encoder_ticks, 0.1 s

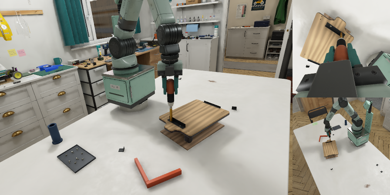R joints 5 25 -18 121 13 36 31, 374 -165 231, 0 0 -100, -89 -46 0, 34. Camera 717 -763 517, -57 71 -41, 80 59 -8
2100,2333,1840,3427,2194,2454,2398,34

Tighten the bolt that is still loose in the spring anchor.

2095,2327,1836,3428,2189,2459,2404,0
